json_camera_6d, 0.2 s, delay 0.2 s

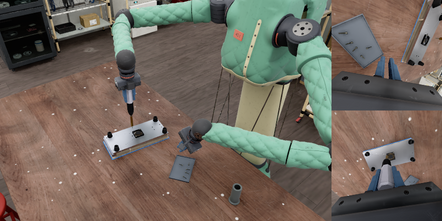R -174 -58 1358, 0 78 62, 89 -28 35, 29. L 72 177 1338, -38 48 79, -48 -83 27, 12. Base. Camera 1061, 0 -78 -62
{"right": {"position": [-0.174, -0.058, 1.358], "rotation": [-0.450, -0.556, 0.699, 0.893, -0.278, 0.354], "gripper": 0.029}, "left": {"position": [0.072, 0.177, 1.338], "rotation": [-0.787, 0.278, -0.551, -0.483, -0.833, 0.269], "gripper": 0.012}, "base": [0.000, 0.000, 0.000]}

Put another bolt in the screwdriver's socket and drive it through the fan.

{"right": {"position": [-0.174, -0.047, 1.367], "rotation": [-0.450, -0.557, 0.698, 0.893, -0.278, 0.354], "gripper": 0.019}, "left": {"position": [0.100, 0.200, 1.349], "rotation": [-0.420, 0.593, -0.687, -0.899, -0.377, 0.224], "gripper": 0.012}, "base": [0.000, 0.000, 0.000]}
